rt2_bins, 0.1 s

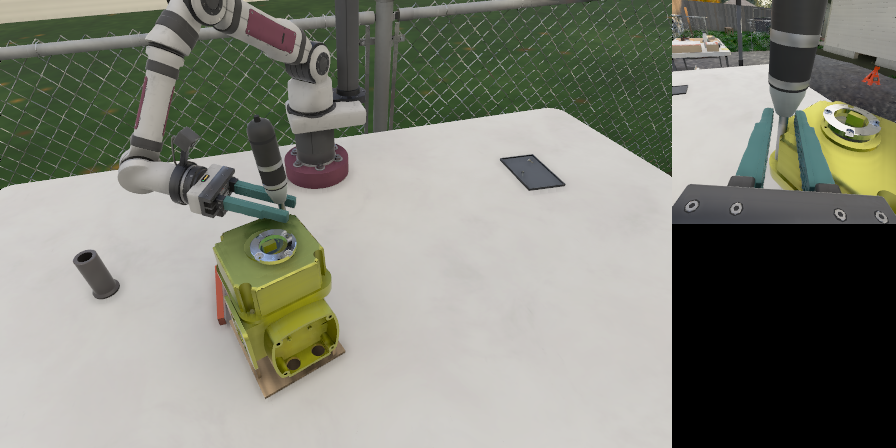R 406 -114 206, 45 88 -15, 88 -46 -4, 23. Camera 866 -125 561, -74 15 -65, 22 97 -4

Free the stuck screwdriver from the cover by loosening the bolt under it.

0 128 128 128 128 128 115 180
